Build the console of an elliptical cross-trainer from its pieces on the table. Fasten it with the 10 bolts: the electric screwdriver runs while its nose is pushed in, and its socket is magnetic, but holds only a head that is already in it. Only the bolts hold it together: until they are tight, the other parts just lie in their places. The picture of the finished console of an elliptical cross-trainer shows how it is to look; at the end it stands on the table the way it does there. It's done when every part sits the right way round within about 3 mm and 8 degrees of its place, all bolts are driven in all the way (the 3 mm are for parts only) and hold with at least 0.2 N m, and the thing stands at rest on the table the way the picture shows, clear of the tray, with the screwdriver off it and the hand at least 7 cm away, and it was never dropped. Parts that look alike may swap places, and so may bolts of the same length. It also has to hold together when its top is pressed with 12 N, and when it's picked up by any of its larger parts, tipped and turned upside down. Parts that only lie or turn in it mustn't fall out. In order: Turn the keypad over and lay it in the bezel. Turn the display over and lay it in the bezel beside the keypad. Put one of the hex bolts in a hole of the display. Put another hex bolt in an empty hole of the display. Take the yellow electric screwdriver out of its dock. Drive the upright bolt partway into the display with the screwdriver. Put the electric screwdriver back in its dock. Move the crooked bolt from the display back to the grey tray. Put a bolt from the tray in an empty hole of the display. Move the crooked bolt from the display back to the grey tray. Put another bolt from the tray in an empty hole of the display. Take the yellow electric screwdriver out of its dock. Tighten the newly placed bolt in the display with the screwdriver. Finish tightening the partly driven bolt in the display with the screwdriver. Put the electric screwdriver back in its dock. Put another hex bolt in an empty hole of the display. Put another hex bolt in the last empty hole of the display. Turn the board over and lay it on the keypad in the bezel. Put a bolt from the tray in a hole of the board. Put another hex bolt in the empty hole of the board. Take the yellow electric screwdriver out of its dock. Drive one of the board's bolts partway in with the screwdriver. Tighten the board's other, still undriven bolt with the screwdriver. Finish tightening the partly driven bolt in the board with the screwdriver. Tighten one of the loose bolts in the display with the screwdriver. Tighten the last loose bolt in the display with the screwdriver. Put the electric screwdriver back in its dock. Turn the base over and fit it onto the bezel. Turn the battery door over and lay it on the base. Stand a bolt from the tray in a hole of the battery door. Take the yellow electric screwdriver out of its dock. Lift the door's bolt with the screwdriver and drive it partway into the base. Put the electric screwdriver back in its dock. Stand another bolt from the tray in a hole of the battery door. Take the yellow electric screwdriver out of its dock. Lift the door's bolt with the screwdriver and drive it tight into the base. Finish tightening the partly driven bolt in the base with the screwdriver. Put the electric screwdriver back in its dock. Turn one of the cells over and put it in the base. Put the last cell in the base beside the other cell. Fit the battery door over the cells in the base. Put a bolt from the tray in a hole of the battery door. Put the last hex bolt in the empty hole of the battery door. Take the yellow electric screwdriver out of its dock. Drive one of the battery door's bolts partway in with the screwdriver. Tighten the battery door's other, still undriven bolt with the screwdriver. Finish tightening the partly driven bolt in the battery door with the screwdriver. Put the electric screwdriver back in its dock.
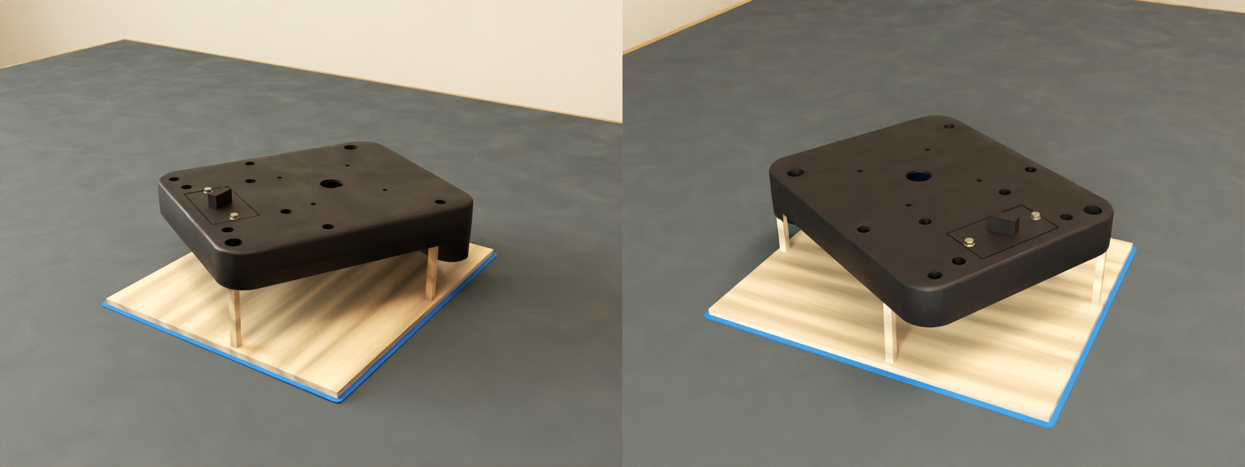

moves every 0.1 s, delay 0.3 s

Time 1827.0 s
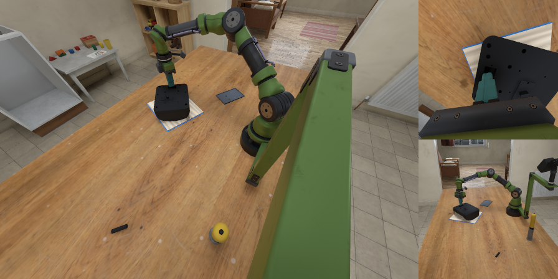C554 R446609420500600500551500414000e519537398

R499501500500515500500
R500503501500511500500e501503503
R500506500500507500500
R500506500500504500500
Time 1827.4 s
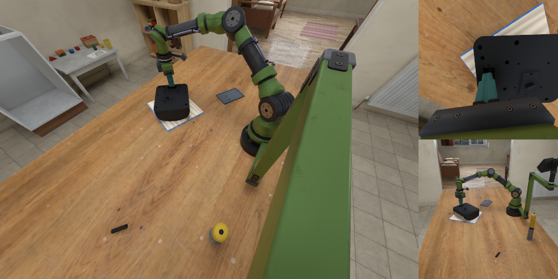C554 R446609420500600500527500404000e519536397

R500504500
hold
hold
hold
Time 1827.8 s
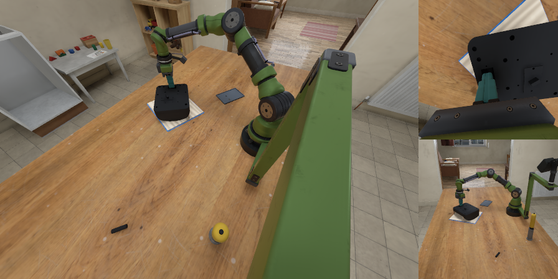C554 R446611420500600500514500401000e519538398

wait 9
R500501499
R500502499
R500502499
R500502500
R500502500
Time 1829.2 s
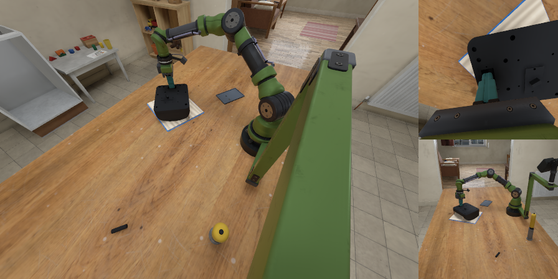C554 R446611420500600500514500401000e519538398

hold
R500501500
hold
hold
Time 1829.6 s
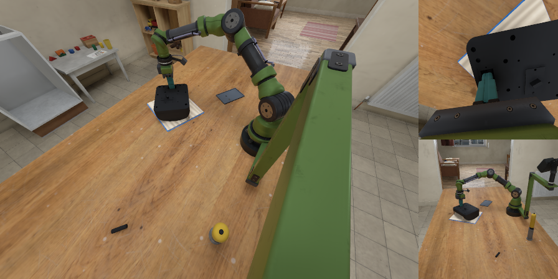C554 R446612420500600500514500401000e519538398

R500501499
hold
R500502498
hold
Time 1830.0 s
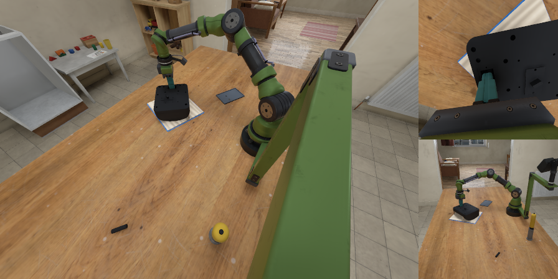C554 R446612420500600500514500401000e519538398

hold
hold
R499501500
hold
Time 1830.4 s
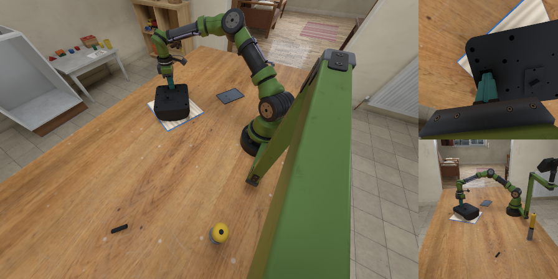C554 R446612419500600500514500401000e519538398

R499500500
R499499500
R500497500
R501495500
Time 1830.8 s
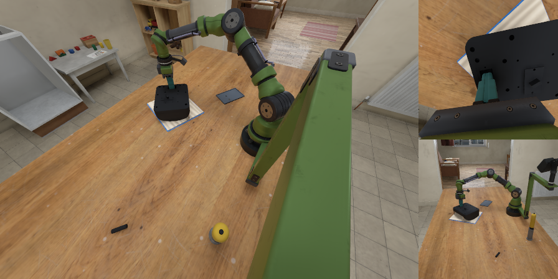C554 R446612419500600500514500401000e519538398

hold
hold
hold
hold
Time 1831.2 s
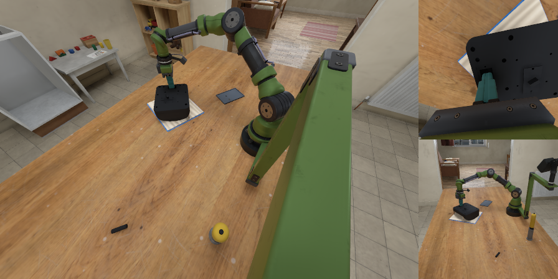C554 R446611419500600500514500401000e519537398

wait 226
R500496500
R500491500
R499488497
R497487493500501501514
R493488485501502501507
R490489477501503502510
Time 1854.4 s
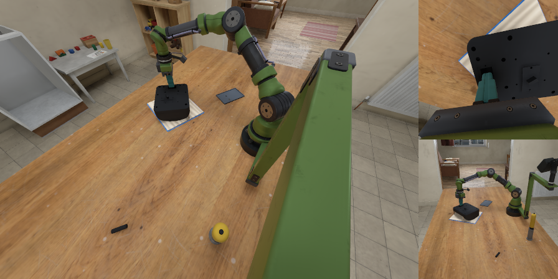C554 R446608419500600500514500401000e519536397

R488490468501505503500
R487489461501507503517e498489488
R485490454501508503500
R485492451501508504507
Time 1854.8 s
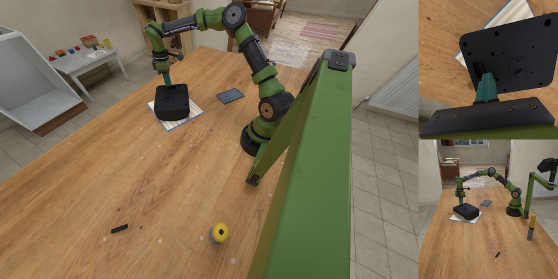C554 R443604413498600501512501401000e519533394

R486494449500508504500
R487497449499510504506e493493486
R487499450499511504500
R488499451498511503507
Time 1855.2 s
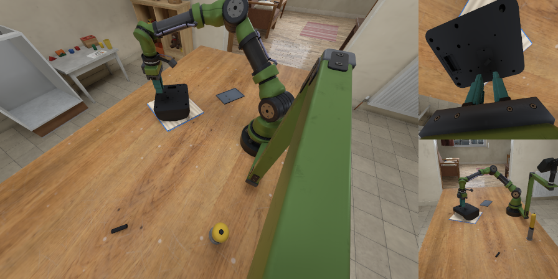C554 R437599393493600503500503400023e517527388

R490498452497511503500
R491498452497511503506e490498486
R491500450497512502500
R491502449496513502507
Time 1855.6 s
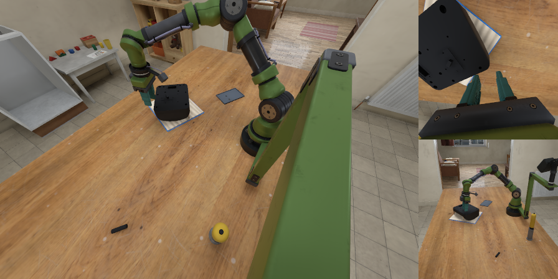C554 R432598371489599503484501401036e513524381

R491504450496513502500
R490506451496513501505
R491507450496513500500e480509480
R493507449496514499500
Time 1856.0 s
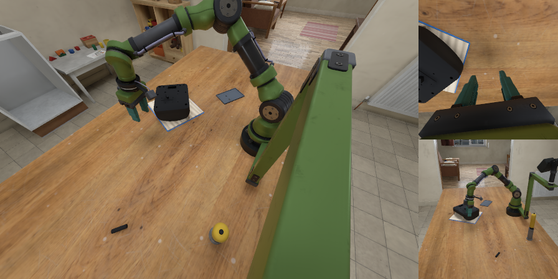C554 R428598349486599501466496406049e508524373

R495508450496514499500
R496510452497513499500
R496511453497513498500
R497510453497513498505
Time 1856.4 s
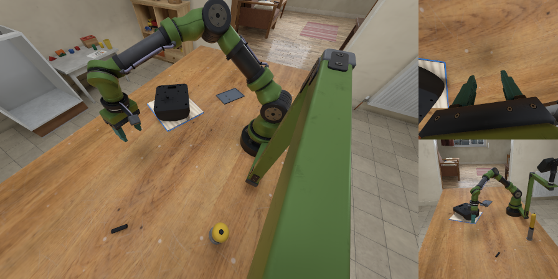C554 R424601327486599498448491415054e499527363

R499510452498514498500e485516471
R500510451498513497500
R500513452499513497500
R499515453499513497497
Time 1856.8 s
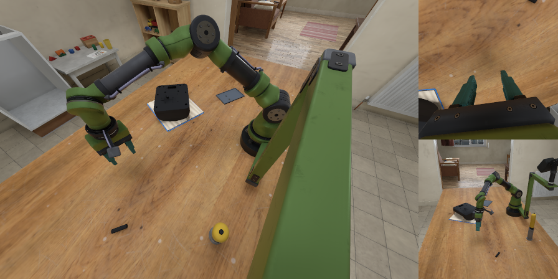C554 R423606306489599497431490428054e492532350

R501517453500513497500
R504518453500512497500
R505517456500511497507
R504516461501510497500
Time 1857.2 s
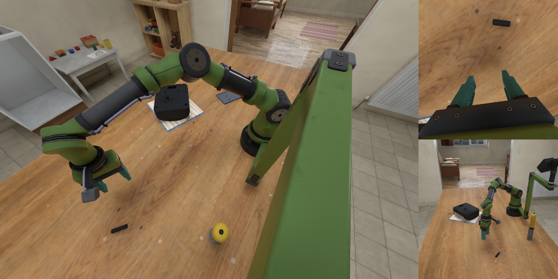C554 R422611285493600497418492444059e486541334

R504513469501508498500
R504509477500505499500
R502505485500504499500
R501503490
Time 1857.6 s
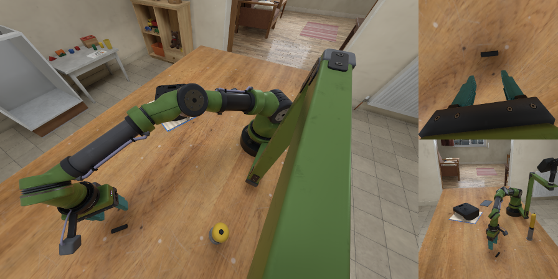C554 R424619265498600499409498459056e486555315

R501502493500501500500
R501501495500501500500
hold
hold
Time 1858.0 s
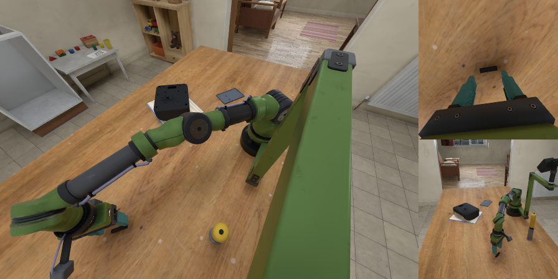C554 R426622258500600500406500465056e488564305

hold
hold
hold
hold
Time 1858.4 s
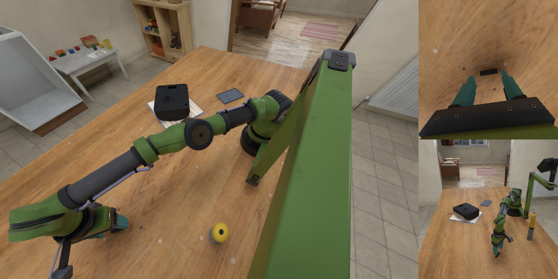C554 R426622257500600500406500466056e488566303

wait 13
R500505500
R500511500
R500515499
R500515498
R500512499
R499509500
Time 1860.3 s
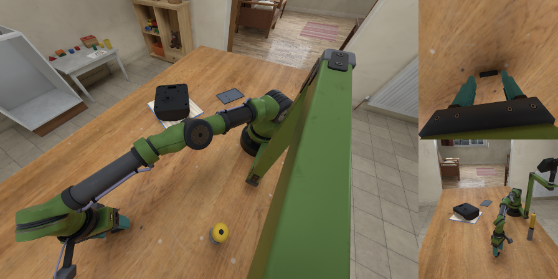C554 R426625257500600500406500466056e488566303

R499506500
R500504500
hold
hold
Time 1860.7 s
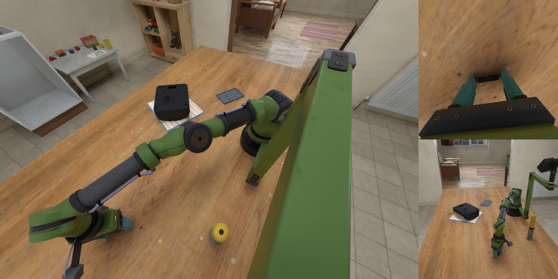C554 R426630256500600500406500466056e488569303

R500500500500500500494
hold
hold
R500500500500500500494
hold
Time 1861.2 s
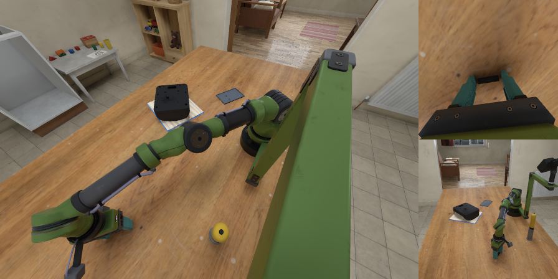C554 R426631256500600500406500466055e488569303

R500500500500500500494
hold
R500500500500500500494
hold
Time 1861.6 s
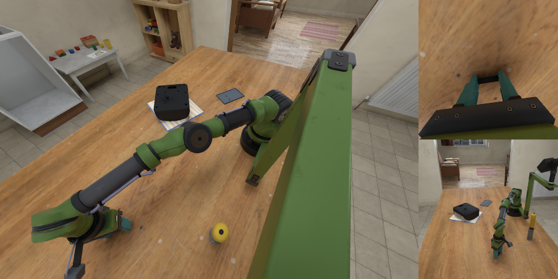C554 R426631256500600500406500466044e488569303

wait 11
R500498501
R501491503500498500500
R501486507500494500500
R503489515501488501500
R505495522501484501500e492469535
R508497525501483500500
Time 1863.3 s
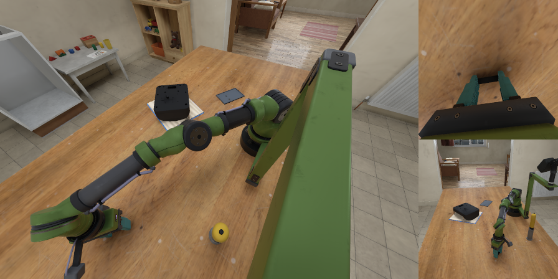C554 R426629257500600500406500465044e487567304

R509498529501483500500
R509500534501483499500
R509500539501483498500
R510499545501486498500
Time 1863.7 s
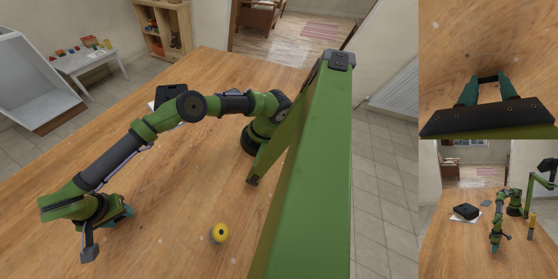C554 R428626265498600501416499445044e485555317

R512499547501489498500e505481542
R512499544499494498500
R510500537
R507505525499500500500
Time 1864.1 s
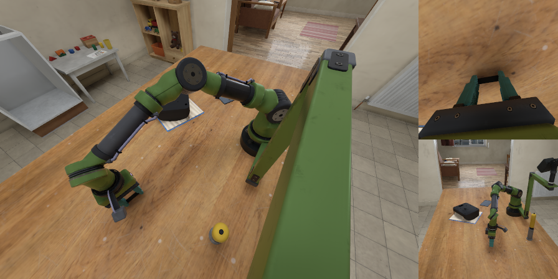C554 R432626282499600502432501427044e485544333

R504509514
R502510506500501500500
R501509502
R500506500
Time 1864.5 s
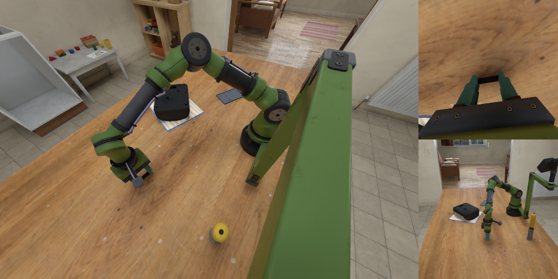C554 R436626298500600500436500423044e488538348

R500504499
hold
hold
hold
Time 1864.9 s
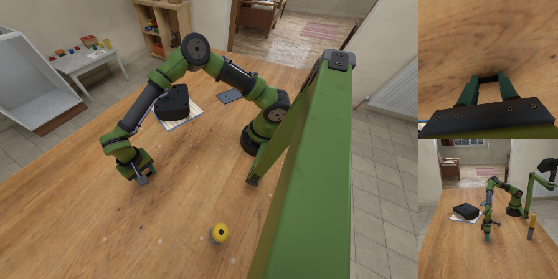C554 R437630300500600500435500424044e487539349

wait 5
R501500500500500500514
R501500500500500500512
hold
hold
hold
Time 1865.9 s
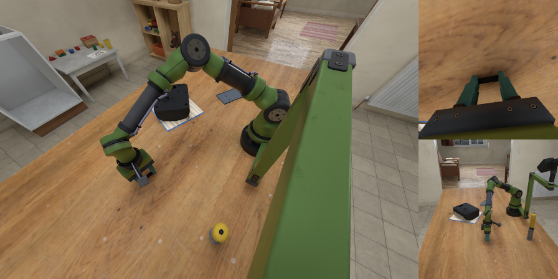C554 R437631300500600500435500424044e487539349

hold
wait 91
R500496500
R500492500
R499487502502501502500
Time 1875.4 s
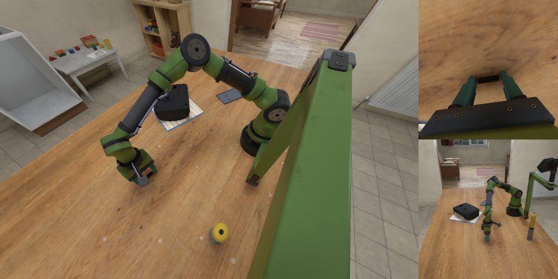C554 R437631300500600500435500424056e487539349

R496482505504504505504
R493483507507506508500
R490487510510508510500e507489489
R490490511511508511500
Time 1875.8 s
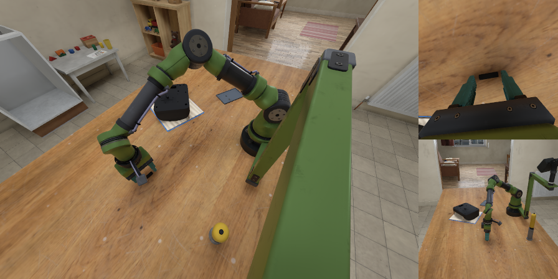C554 R437626300498600502434500425056e489537348

R490491511511508511500
R490491511511509511500
R491492512511509511500
R491494512511509511500
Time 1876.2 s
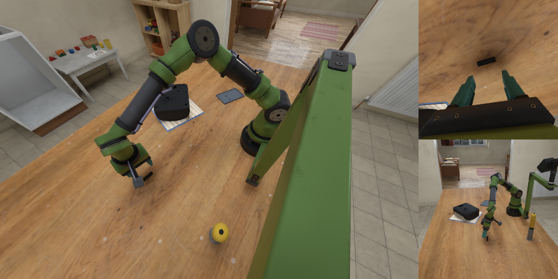C554 R433621305484597517426500433060e492532344

R490495511511509511500
R490495511511509512500
R490496511512508512500
R490498511512508511500
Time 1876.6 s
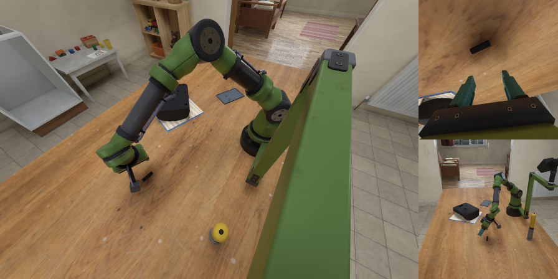C554 R429618310472589536418497444060e494529337

R491499511511509511500
R492501511511509511500
R492502510511508511500
R492504510511508512500
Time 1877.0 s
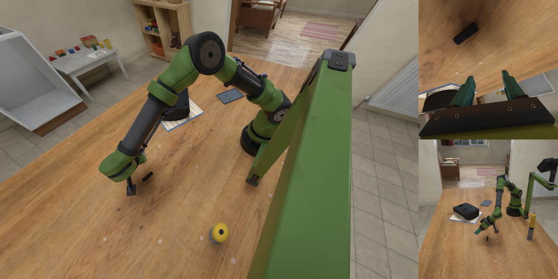C554 R424616315464575555412491454060e494531328

R492505510511509512500
R493509508509507509500
R495514505506504506500
R498514502503502503500
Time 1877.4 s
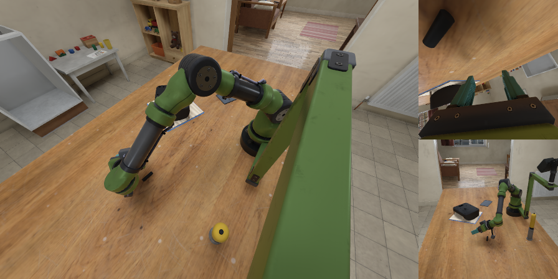C554 R421617319460558571409482464060e492537319

R500510501501501501500
R501507500
R501505500e497503503
R501503500
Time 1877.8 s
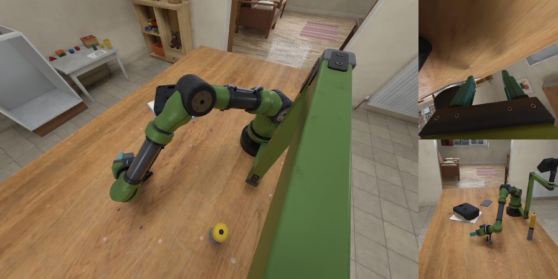C554 R419623321461549578408477468060e490546314

hold
hold
hold
hold
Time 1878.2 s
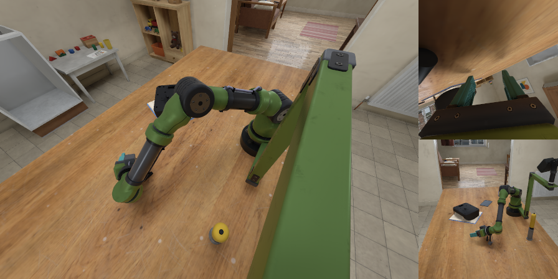C554 R419624321461549578408477468060e489547314

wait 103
R500498500
R501490500
R502485499499499499493
R503489496495496495500
R504497493491493491487
R506501491489492489500
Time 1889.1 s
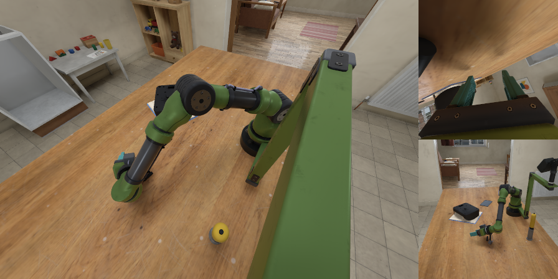C554 R420622321461549578408477468060e489546314

R508503490489492489493
R508504490490492489500
R507504490490491489494
R508504490489491489500
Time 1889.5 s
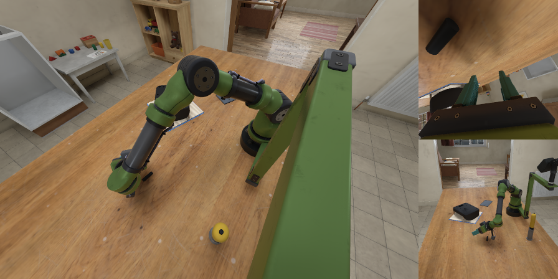C554 R422620318461566564410486459040e492537322

R508504490489492489493
R508504489489492489500
R508503489489492489495
R509503489490492489500
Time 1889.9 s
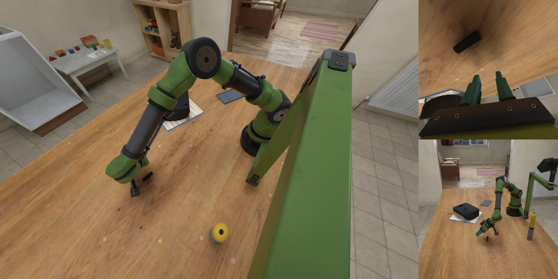C554 R425622314465579550413493450028e492533328

R509503489490492489500
R509502489489492489500e497503520
R509502490489491489500
R509502491489491489500
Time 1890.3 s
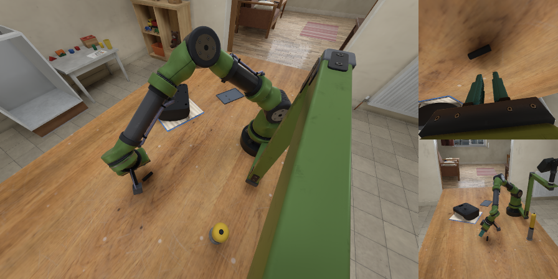C554 R429623309474591532420498441022e492532336

R508501491490492489500
R507501491491493490500
R507501491492494492500
R505501493494495494500
